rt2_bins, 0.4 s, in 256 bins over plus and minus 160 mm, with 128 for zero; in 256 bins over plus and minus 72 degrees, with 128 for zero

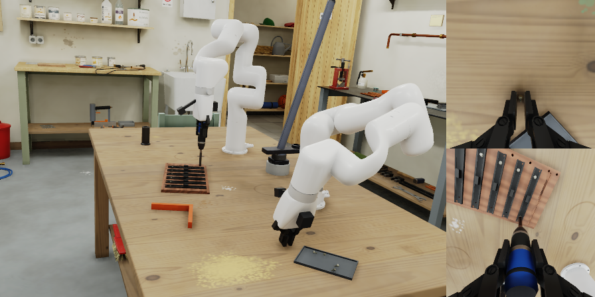R 330 -65 174, 1 -1 -100, 5 -100 1, 31. L 292 592 32, 0 -29 -96, -100 -1 0, 11. Camera 873 1490 560, -37 -89 -27, -93 36 7

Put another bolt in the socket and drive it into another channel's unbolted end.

0 128 128 128 128 128 128 255 128 134 126 157 128 127 223
